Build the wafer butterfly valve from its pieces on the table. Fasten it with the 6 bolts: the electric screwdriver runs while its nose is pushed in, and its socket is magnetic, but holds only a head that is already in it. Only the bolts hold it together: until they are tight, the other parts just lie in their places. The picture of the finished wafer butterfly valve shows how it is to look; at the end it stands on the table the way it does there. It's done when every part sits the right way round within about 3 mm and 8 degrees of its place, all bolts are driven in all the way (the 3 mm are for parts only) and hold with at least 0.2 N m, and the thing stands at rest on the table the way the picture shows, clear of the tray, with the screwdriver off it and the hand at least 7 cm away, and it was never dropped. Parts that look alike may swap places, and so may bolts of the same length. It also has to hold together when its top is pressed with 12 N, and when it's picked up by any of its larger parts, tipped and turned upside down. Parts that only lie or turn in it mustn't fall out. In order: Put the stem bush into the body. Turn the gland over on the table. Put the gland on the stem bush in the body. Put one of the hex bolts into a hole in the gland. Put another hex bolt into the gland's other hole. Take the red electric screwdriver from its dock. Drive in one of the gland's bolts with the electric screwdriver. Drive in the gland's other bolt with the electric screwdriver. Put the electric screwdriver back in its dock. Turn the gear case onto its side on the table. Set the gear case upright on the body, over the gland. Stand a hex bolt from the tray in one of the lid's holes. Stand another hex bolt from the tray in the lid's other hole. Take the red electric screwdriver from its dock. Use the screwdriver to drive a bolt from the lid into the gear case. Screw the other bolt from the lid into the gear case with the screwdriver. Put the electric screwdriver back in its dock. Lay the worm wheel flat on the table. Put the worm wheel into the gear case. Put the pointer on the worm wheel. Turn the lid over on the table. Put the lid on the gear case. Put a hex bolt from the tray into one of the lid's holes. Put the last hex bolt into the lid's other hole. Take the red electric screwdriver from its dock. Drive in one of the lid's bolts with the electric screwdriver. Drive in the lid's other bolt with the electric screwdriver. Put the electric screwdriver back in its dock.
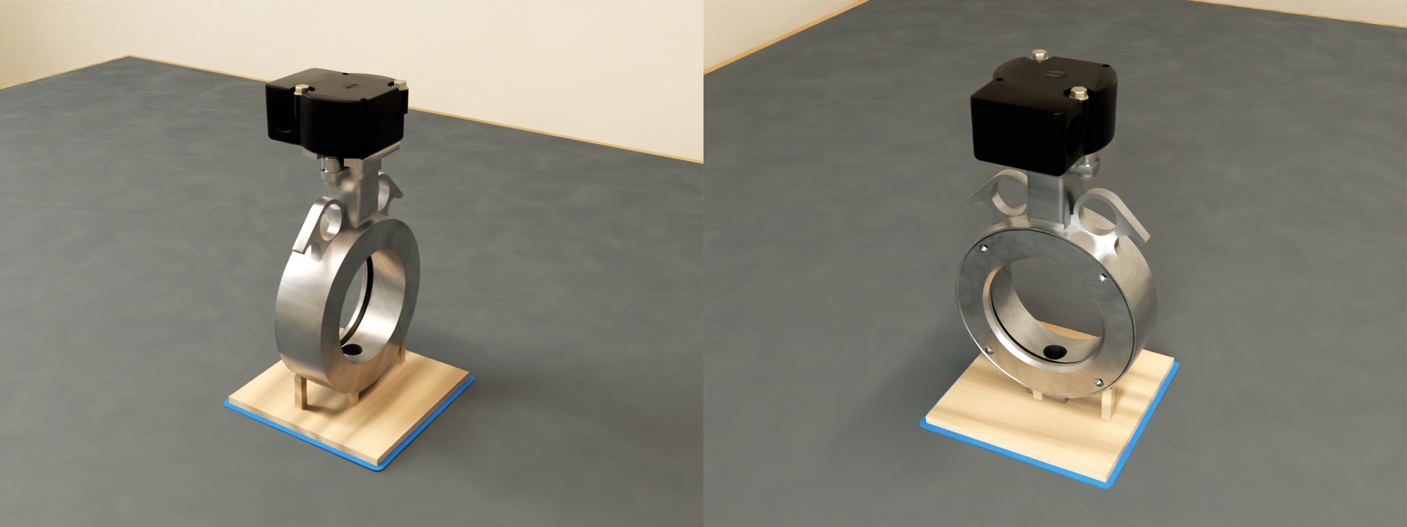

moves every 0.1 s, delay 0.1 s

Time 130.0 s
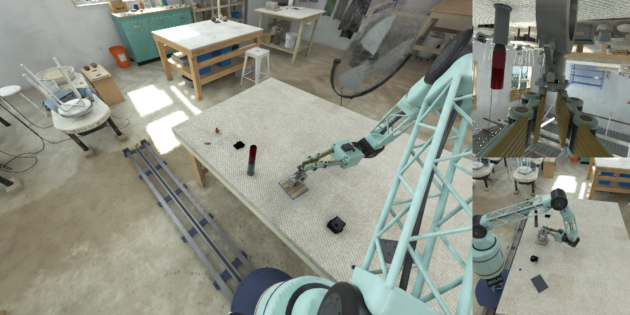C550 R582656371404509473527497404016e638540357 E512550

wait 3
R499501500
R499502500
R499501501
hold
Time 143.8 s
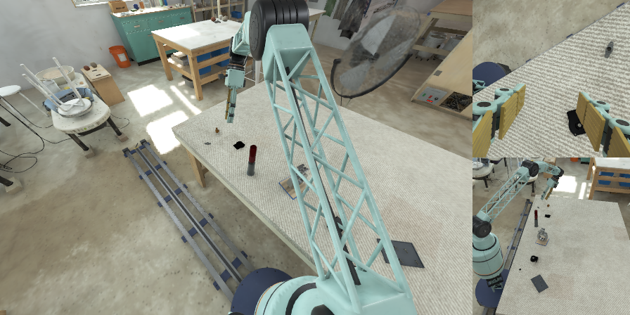C550 R485645448485589456477540589079e522529377 E512550

R469507507512476504500
R468506506512476504504
R468507507511476504500
R469507507511476504503
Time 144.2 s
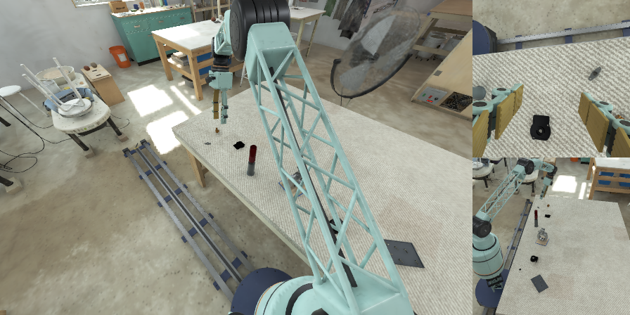C550 R471648452494594467443524579086e510527374 E512550

R469508507511476504500
R470509507511476503504
R472514507511475503500
R475519506510475503503
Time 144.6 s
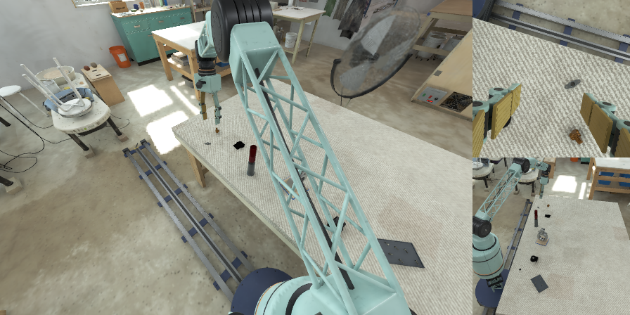C550 R458652455499598479416510554092e499527370 E512550

R479525504510476502500
R482532503510476502500
R489538501510478502500
R496543501509482502500
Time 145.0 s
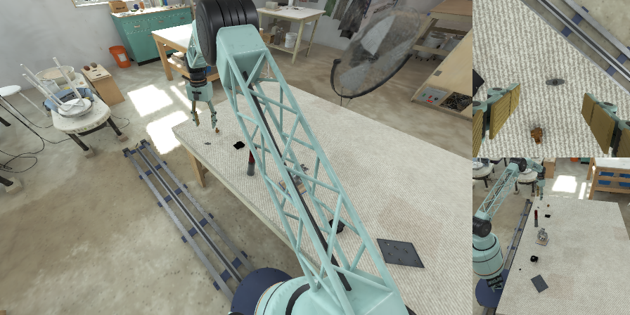C550 R449664457501600492402503519095e491527367 E512550

R500541500506488502500
R501536500504493501505
R501526500
R501516499
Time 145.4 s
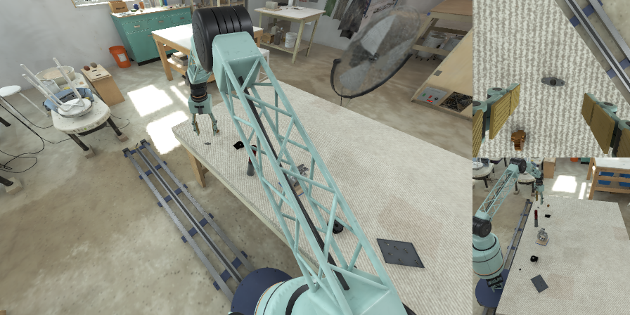C550 R448681457501600499400501502097e489531367 E512550

R501507500501500501497
hold
hold
hold
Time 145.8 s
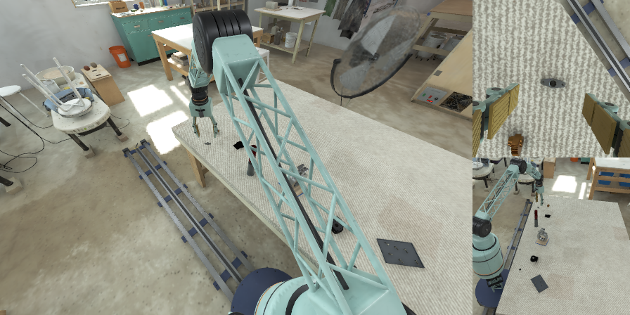C550 R448684457500600500400500502097e488532368 E512550

hold
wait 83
R500501500500500500485
R500509499
R499517499500500500470
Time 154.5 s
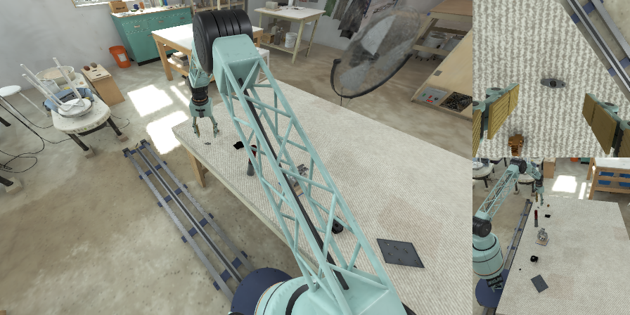C550 R448684457500600500400500502095e488532368 E512550

R499521499
R499519500500500500488
R499515500
R499513500
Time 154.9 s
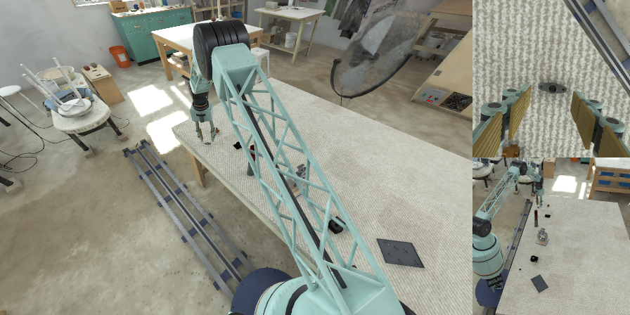C550 R448693456500600499400500502061e487538370 E512550

R500509501
R500507501
R500505501
R500504501
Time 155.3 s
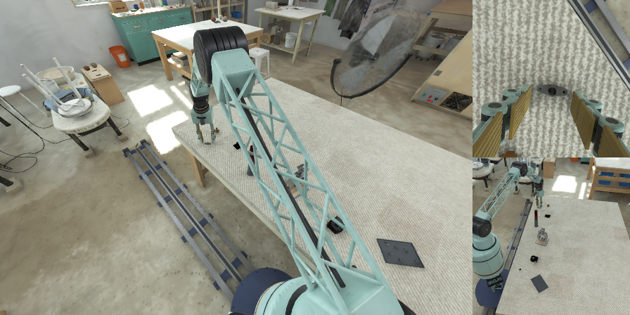C550 R448696456500600499400500502061e487541371 E512550

R500503501
R500502500
R500502500
hold
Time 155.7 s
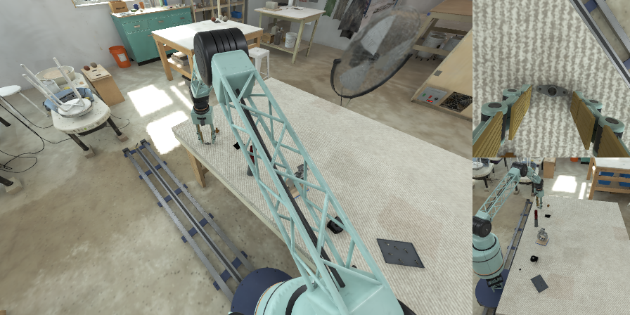C550 R448698457500600500400500502061e487542372 E512550

R500502500
hold
hold
hold
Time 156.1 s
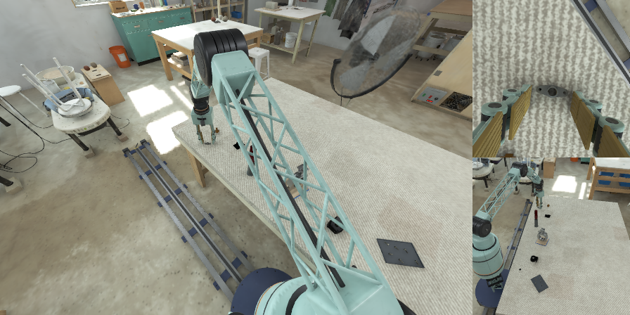C550 R448698457500600500400500502061e487542372 E512550

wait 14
R500501500500500500478
hold
hold
hold
hold
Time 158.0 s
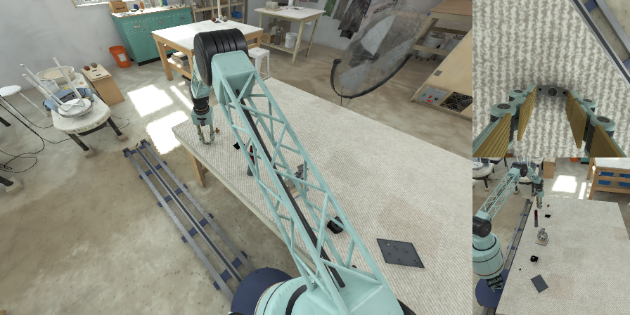C550 R447699457500600500400500502046e487542372 E512550

hold
hold
R500500500500500500490
hold
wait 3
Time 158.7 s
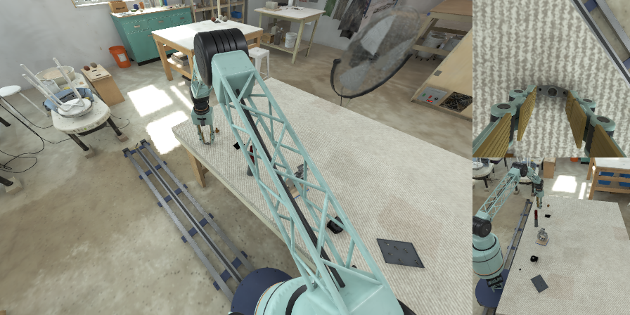C550 R448698457500600500400500502046e487542372 E512550

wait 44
R500498500
R500492500500501499500
R499488500499502496500
R498491500498504490500
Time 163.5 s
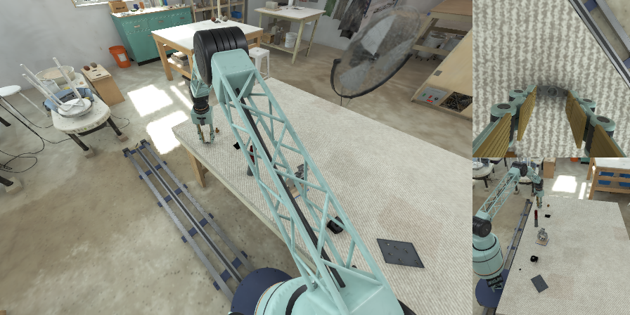C550 R448696457501600500400501503046e487541371 E512550

R498497500497507484500
R497500500498508481500
R498500500501507480500
R498500500503506480500
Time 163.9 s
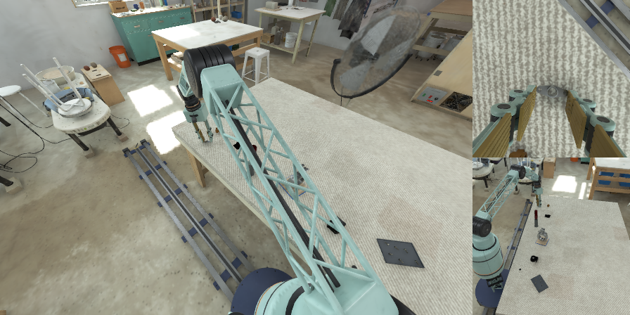C550 R447694457521598495403521513046e478550371 E512550

R498501500505506481500
R497501499506505481500
R497501498508505481500
R497500499509504481500
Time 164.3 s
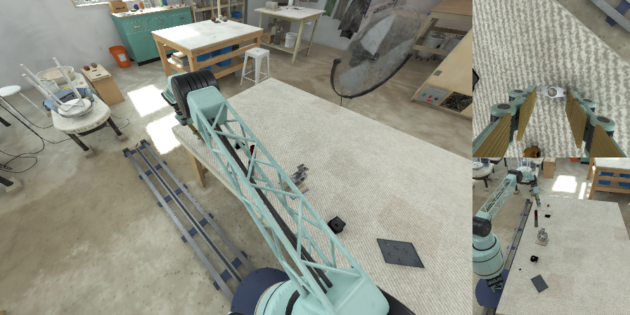C550 R445694457544590498413544524046e466565369 E512550

R498500499510503482500
R498500498512503483500
R497500497514502484500
R498500497514500485500
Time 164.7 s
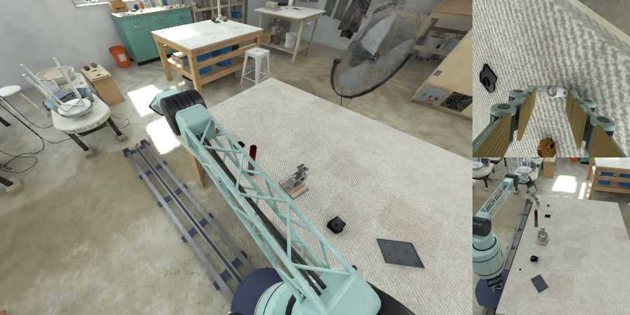C550 R445694456564577507427557537046e456579364 E512550

R498499498515499486500
R498500497516499487500
R498500497517498489500
R498500497517497490500
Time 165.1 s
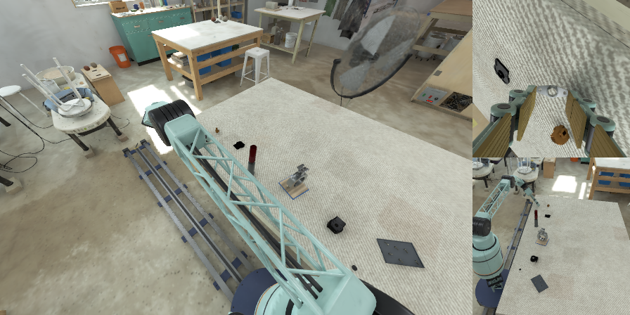C550 R444693455576560523438560550046e447584358 E512550

R498499497517497492500
R498500497517496493500
R498500496517495494500
R499501496517494495500
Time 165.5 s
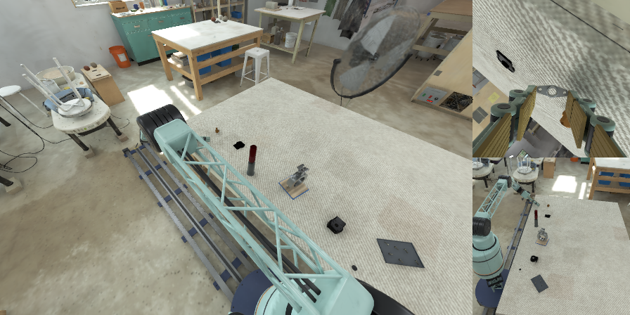C550 R443693454580546538441554560046e440585352 E512550

R499502496517494496500
R499502496517493498500
R500502496517492499500
R500501496516492500500
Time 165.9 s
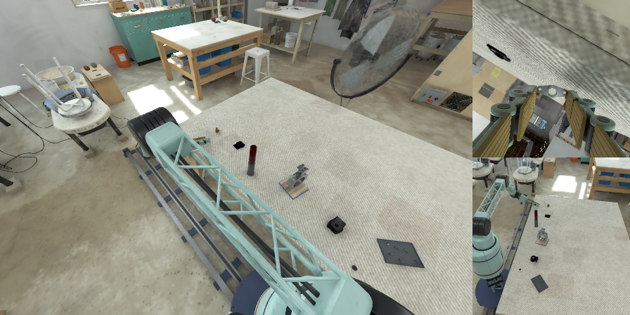C550 R443694452577527558436537567046e436585347 E512550

R500502497515491501500
R502502497515491502500
R502502497515491502500
R502502497514490503500
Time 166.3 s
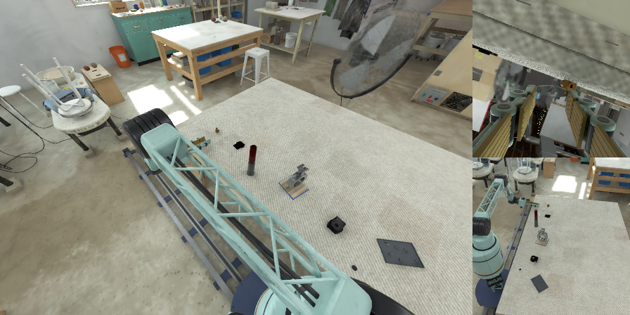C550 R443695450567514573426520564046e433584345 E512550

R502503497514490504500
R503503497513490504500
R502504498510492503500
R501505499505496502500
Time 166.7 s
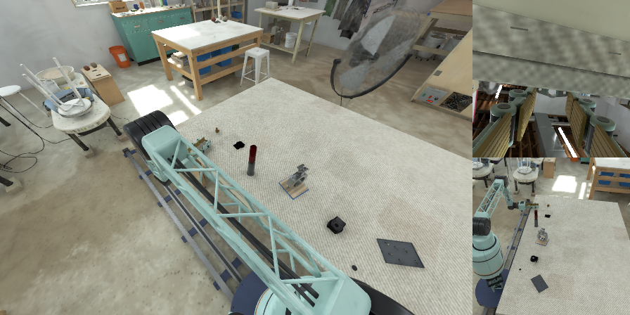C550 R444696449554502584416503554046e433586345 E512550

R501507500
R501506500
R500504500
R499502500500499500500
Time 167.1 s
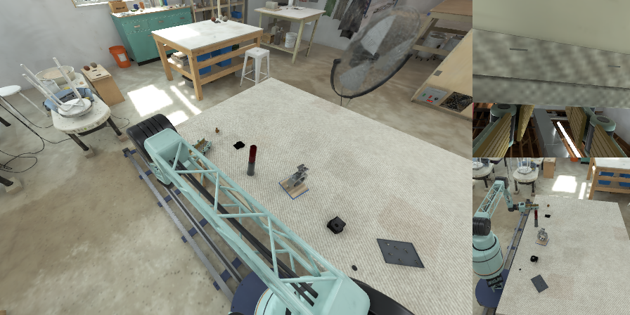C550 R445699449552500585415500552046e433590346 E512550

R499502500
R500502500
hold
R500501500
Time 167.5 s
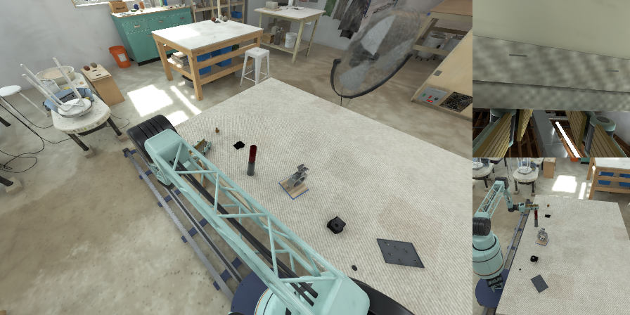C550 R444700449551500586414500551046e433590346 E512550

R500502500
hold
hold
hold
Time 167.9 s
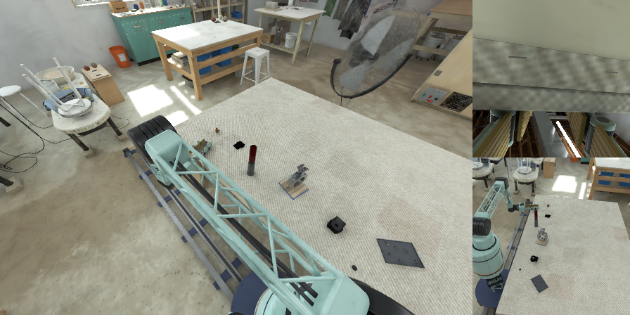C550 R444700449552500586414500552046e433591346 E512550

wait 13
R500501500500500500515
hold
hold
hold
